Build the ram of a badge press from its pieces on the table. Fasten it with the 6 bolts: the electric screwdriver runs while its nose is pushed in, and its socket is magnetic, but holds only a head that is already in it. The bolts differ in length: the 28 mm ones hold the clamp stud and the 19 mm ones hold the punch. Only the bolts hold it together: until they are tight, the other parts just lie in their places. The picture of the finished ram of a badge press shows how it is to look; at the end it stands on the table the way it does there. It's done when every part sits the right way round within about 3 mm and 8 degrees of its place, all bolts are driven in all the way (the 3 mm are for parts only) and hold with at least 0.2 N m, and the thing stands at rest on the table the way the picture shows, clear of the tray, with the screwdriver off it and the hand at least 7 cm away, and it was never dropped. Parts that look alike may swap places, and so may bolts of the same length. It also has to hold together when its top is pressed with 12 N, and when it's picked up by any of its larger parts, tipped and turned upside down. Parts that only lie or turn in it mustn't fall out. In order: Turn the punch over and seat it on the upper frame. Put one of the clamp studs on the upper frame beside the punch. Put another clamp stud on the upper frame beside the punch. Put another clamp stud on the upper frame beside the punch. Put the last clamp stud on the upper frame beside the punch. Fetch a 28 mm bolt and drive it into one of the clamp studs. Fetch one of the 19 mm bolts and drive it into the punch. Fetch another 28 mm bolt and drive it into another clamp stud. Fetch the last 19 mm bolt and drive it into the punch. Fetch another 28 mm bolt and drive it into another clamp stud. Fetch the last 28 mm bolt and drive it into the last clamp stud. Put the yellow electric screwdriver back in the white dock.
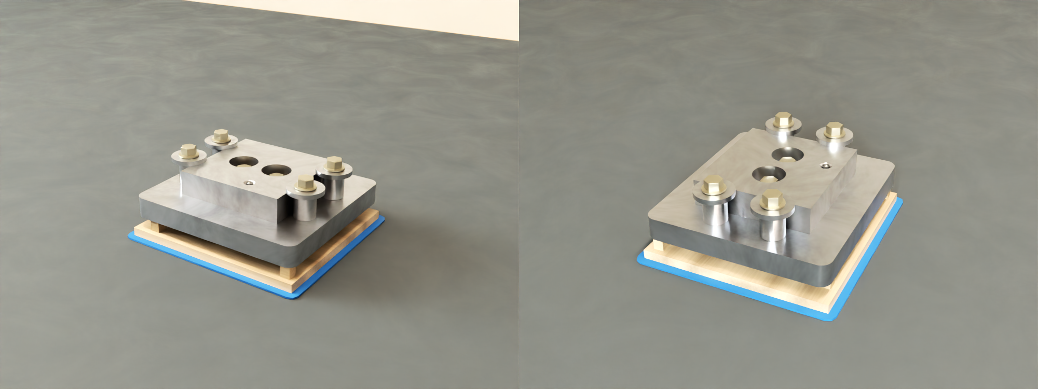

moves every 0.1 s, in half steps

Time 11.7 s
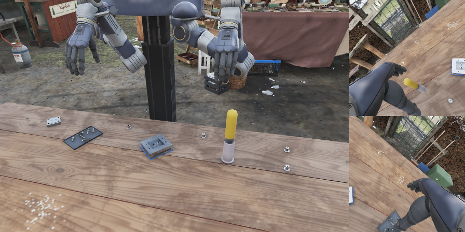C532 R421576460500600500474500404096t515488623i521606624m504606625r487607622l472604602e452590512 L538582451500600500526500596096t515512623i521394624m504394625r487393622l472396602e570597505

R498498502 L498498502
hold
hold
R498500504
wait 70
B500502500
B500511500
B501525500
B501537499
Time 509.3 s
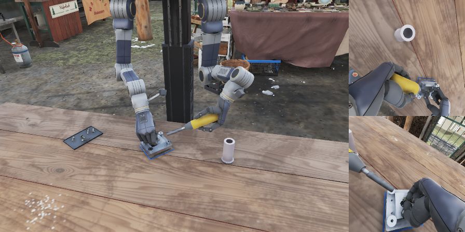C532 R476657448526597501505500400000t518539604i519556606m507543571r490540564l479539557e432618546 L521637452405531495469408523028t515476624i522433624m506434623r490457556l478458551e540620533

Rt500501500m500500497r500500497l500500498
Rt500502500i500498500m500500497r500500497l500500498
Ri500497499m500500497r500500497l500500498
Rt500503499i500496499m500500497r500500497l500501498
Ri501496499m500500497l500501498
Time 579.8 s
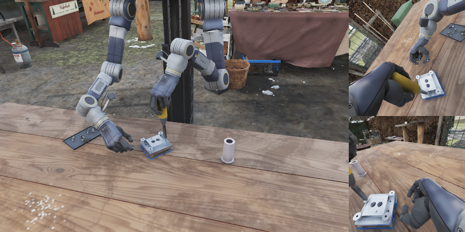C532 R454651437565574516525500403011t518528607i518566608m506543574r490540566l479539559e421611531 L485618449503600501571497570024t515475625i522435624m506436623r490457556l479458551e545615507

Le489504513
hold
L500510504
L500510504
Lt503471490
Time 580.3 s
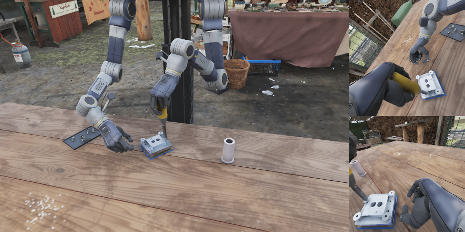C532 R454651437565574516525500403011t518528607i518566608m506543574r490540566l479539559e421611531 L485619449503600501571497570024t515475625i522435624m506436623r490457556l479458551e544616508

hold
hold
L500510504
hold
hold
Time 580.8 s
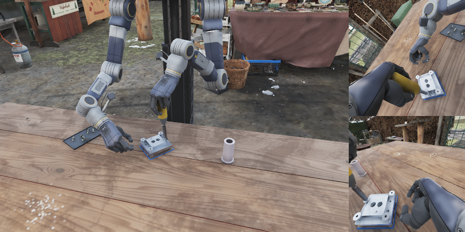C532 R454651437565574516525500403011t518528607i518566608m506543574r490540566l479539559e421611531 L485619450503600501571497570024t515475625i522435624m506436623r490457556l479458551e544616509

hold
L500510504
hold
L500510504i498515495
hold
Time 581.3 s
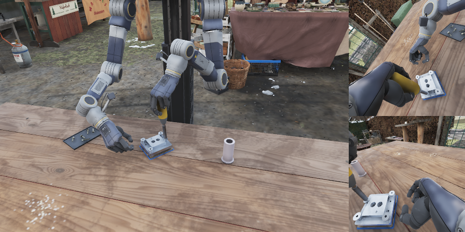C532 R454651437565574516525500403011t518528607i518566608m506543574r490540566l479539559e421611531 L485619450503600500571497570024t515475625i522435624m506436623r490457556l479458551e544616509

L500510504m499515492
hold
L500510504
hold
hold
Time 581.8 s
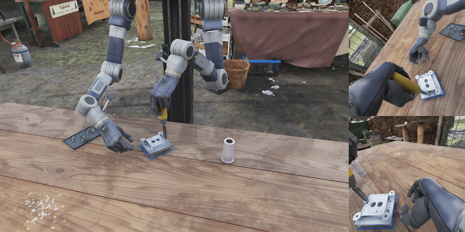C532 R454651437565574516525500403011t518528607i518566608m506543574r490540566l479539559e421611531 L484619450503600501571497570024t515475625i521435624m505436623r490457556l479458551e544616509

hold
L502510502
hold
Lm500515492
L500510504t503471490
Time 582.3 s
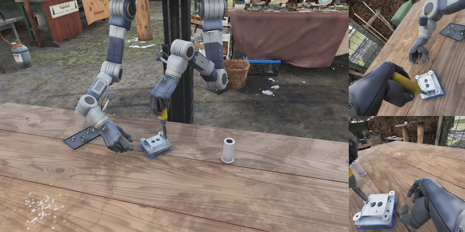C532 R454651437565574516525500403011t518528607i518566608m506543574r490540566l479539559e421611531 L485620450503600501571497570024t515475625i521435624m505436623r490457556l479458551e544616509

hold
L500510504
hold
L500512502
hold
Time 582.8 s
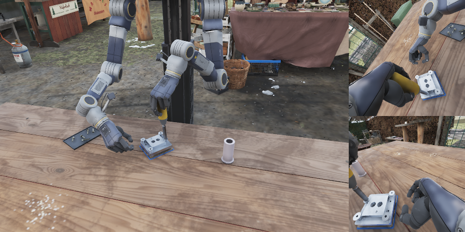C532 R454651437565574516525500403011t518528607i518566608m506543574r490540566l479539559e421611531 L484620450503600501571497570024t515475625i521436624m505436623r490457556l479458551e544616509

L502510504
hold
Lt502471490
hold
Lt494470490i500515495
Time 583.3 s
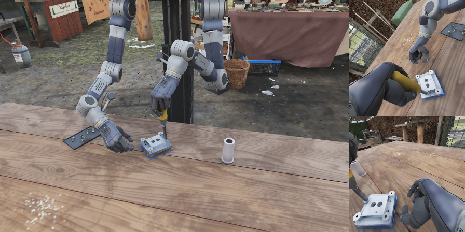C532 R454651437565574516525500403011t518528607i518566608m506543574r490540566l479539559e421611530 L485620449503600501570497571023t523475625i521435625m505438622r490457556l479458551e544616510

Lt490470490
L500512504m500513493
L502510502t495470490
L502510502
hold
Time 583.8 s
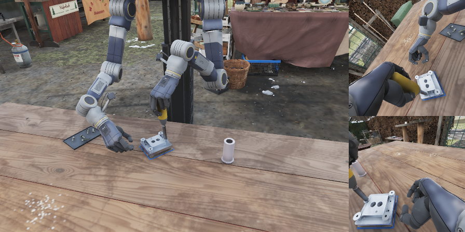C532 R454651438565574516525500403011t518528607i518566608m506543574r490540566l479539559e421611531 L484620450503600501571498570024t516475625i522435625m506436623r490457556l479458551e544616510

R500494500
R496488504500502502500t500501500i500499500
R485482512500506504500t500504499i500496499m500500499r500500498l500500499
R472480521503514506500t500505498i500495498m500500497r500500497l501500497 Lm500514493
R457478529503522512500t501506498i501494498r500500497
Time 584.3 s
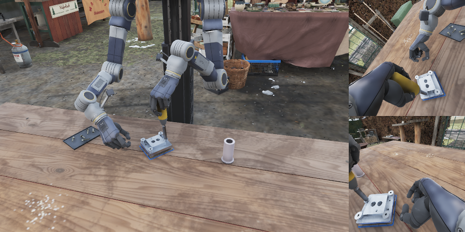C532 R451648440564576514519501402007t518532606i518563607m506543573r490540565l479539558e421613535 L484620450503600501571497570024t516475625i522435625m506436623r490457556l479458551e544616509

R442480537506530515500t500503499i500497499m500500497r500500497l501501497
R429484545506534519500t500503499i500497499m500500497r500500497l500500498
R421490547506536519500t500503499i500497499m500500497r500500497l500500498
R419494546508538521500t500503499m500500497r500500497l500500498 Lt502470490
R419498548508540521500t500497502i500502502m500500499r500500499l500500499
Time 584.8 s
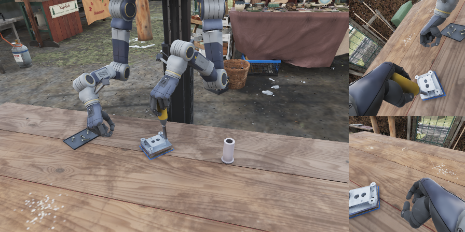C532 R431644450552586499486507401000t518537604i519558605m506543568r490540560l479540554e426618550 L484620450503600501571498570024t513475625i522436624m507435623r490457556l479458551e544616510

R421504549507540521500i499503502m500500506r500500505l500499504
R423508551507540521500l500499505
R425512551508538521500 Lt503470490
R427516547508538521500r500500502
R426522541508536521500l500500501
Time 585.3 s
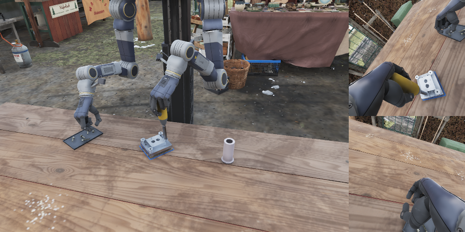C532 R411647462534593490453507412004t518533606i518561608m506543573r490540565l479539559e435620560 L484620450503600501571498570024t513475625i522436624m507435623r490457556l479458551e544616510

R426526537506536519500r500500501 Lt504470490
R429530534506534517500
R439532533506530517500
R453530528506524513500 L502512504
R466522520503518510500
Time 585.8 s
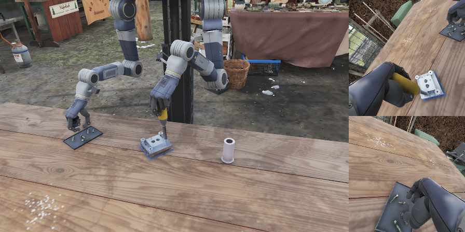C532 R391655472513598488426502433004t518533606i518561608m506543573r490540566l479539559e440620564 L484620450503600501571498570025t513475625i522436624m507435623r490457556l479458551e544616510

R481516510503510506500 Lt504470490
R495510505 L502510502
R500504500500500502500
L502512504t505470490
Lm498514494
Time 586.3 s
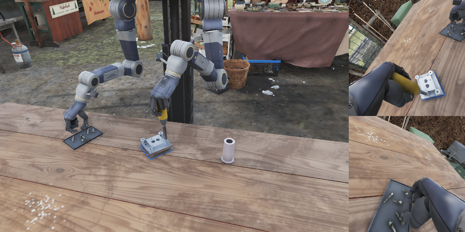C532 R388658473510599488423500436004t518533606i518561608m506543573r490540566l479539559e440620564 L484620450503600501571498570025t514475625i522436624m507435623r490457556l479458551e544616509

hold
hold
hold
hold
L502510502
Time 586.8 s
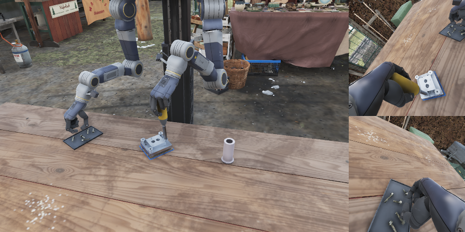C532 R388658473510599488423500436004t518533606i518561608m506543573r490540566l479539559e440620564 L484620450503600501571498570024t514475625i522436624m505436623r490457556l479458551e544616510

hold
Lt505470490
R500498502
hold
hold
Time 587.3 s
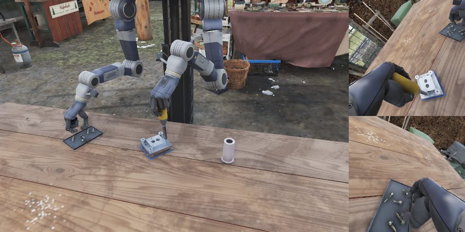C532 R388657473510599488423500436004t518533606i518561608m506543573r490540566l479539559e440620565 L484620450503600501571497570024t514475625i522436624m505436623r490457556l479458551e544616509

hold
hold
hold
Li499515495
hold
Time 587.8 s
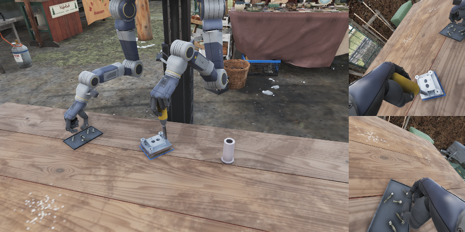C532 R388658473510599488423500436004t518533606i518561608m506543573r490540566l479539559e440620565 L484620450503600501571497570024t514475625i522436624m505436623r490457556l479458551e544616509

Lt505470490
hold
hold
hold
hold
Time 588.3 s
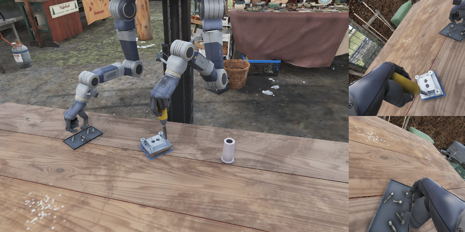C532 R388658473510599488423500436004t518533606i518561608m506543573r490540566l479539559e440620565 L484620450503600501571497570024t514475625i523436625m505436623r490457556l479458551e544616509

hold
L502508504
L502502504t506471490
L502496502
L502494502
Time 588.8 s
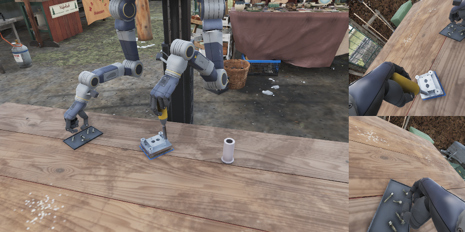C532 R388658473510599488423500436004t518533606i518561608m506543573r490540566l479539559e440620565 L484619450503600501571497570024t515475625i523436625m505436623r490457556l479458551e544616509

L500492504
Lm500513494
L500494504t504472491
L500488504
L500484502
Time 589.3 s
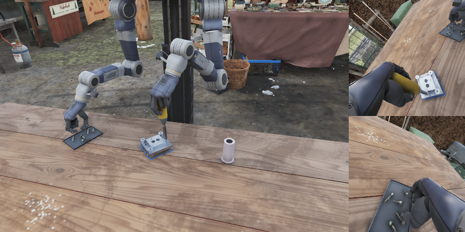C532 R388658473510599488423500436004t518533606i518561608m506543573r490540566l479539559e441620565 L484618450503600501571497570024t515475625i523435625m505436623r490457556l479458551e544616508

L502480502m500512494
L502484502
Lt504473492m500512495
hold
hold
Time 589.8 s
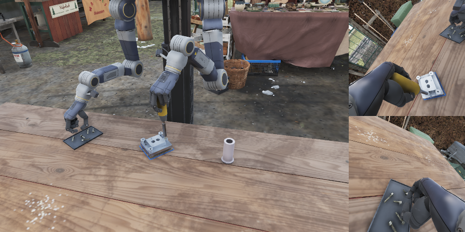C532 R388658473510599488423500436004t518533606i518561608m506543573r490540566l479539559e441620565 L485616450503600501571497570024t516475625i523435625m505436623r490457556l479458551e544615506

Lt503473492i498515495m500511495
Li498514495
Lt502474492
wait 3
Lt502473492
hold
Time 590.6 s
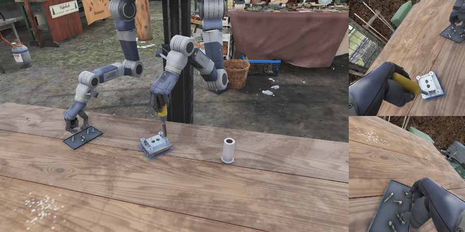C532 R388658473510599488423500436004t518533606i518561608m506543573r490540566l479539559e441620565 L485616450503600501571497570024t516475625i522435625m505436623r490457556l479458551e544615506

hold
hold
hold
hold
hold
hold
hold
Lt502474492
hold
hold
Lt502473492
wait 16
R502500502
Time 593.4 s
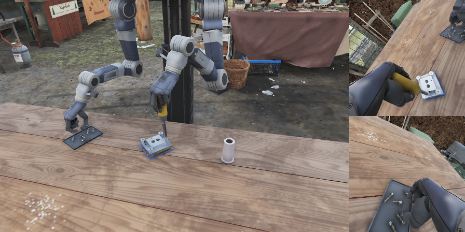C532 R388658473510599488423500436004t518533606i518561608m506543573r490540566l479539559e441620565 L485616450503600501571497570024t515475625i522435625m505436623r490457556l479458551e544615506

R504504500500496500500 Lt502474492
R507508495500492500500
R509514493500490500500
R513518490500488500500 Lt502473492
R511520491500488500500
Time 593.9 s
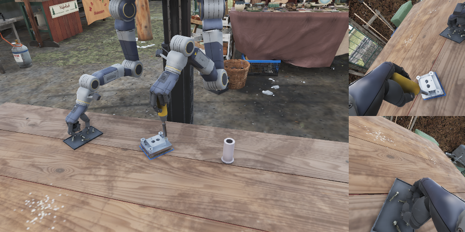C532 R391661471511599489429500430004t518533606i518561608m506543573r490540566l479539559e440620564 L485616450503600501571497570024t515475625i522435625m505436623r490457556l479458551e544615506

R507520493498492500500
R504518500498496500500
R502512504
R500508504
R500506502 Lm500510496
